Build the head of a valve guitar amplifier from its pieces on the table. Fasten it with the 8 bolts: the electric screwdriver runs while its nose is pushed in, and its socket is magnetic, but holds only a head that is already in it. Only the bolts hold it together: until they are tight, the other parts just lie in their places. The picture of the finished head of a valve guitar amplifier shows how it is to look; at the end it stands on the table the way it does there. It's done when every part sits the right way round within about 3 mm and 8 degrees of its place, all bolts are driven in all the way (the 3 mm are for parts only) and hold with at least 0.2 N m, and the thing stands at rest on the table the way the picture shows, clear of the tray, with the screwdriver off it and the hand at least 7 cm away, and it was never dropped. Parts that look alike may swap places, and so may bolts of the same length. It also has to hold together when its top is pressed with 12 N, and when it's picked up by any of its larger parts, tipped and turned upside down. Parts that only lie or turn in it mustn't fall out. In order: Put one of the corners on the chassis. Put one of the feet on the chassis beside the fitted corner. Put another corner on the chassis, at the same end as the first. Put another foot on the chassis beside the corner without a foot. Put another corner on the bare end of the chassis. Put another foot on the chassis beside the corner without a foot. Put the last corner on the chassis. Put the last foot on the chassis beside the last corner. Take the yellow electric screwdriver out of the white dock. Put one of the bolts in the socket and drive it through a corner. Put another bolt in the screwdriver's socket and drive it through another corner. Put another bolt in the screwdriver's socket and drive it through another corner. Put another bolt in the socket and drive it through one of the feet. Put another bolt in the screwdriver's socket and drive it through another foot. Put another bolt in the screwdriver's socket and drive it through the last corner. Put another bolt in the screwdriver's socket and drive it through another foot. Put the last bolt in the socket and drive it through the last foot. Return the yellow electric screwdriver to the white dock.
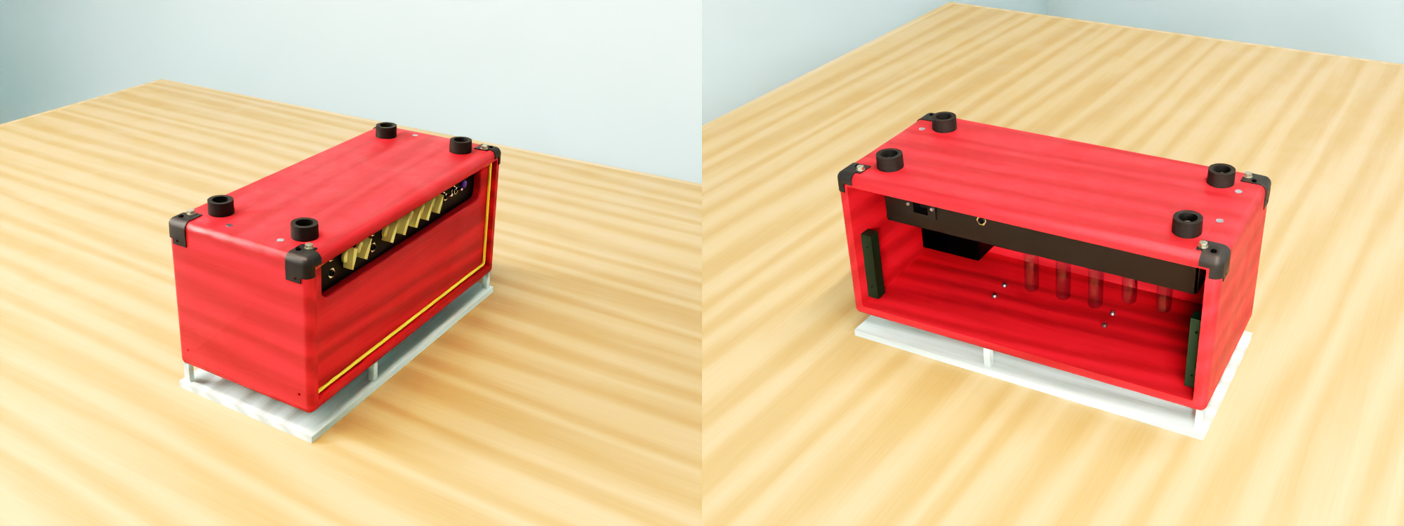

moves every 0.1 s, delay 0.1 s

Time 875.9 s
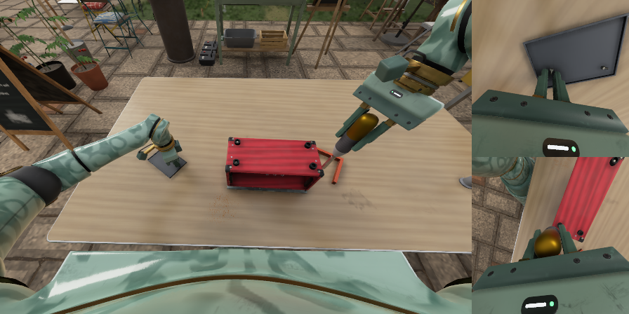C557 R565567307469594484452499588034e632537269 L439644340500600500457500590012e395573284 E500557

hold
L500500499
hold
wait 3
L500500500500500500488
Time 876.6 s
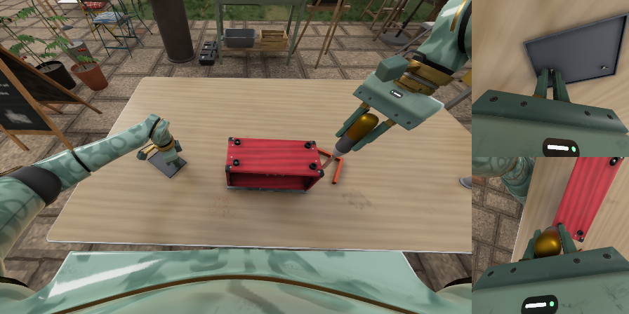C557 R565567307469594484452499588034e632536268 L439643340500600500457500590012e395573284 E500557

hold
hold
hold
hold
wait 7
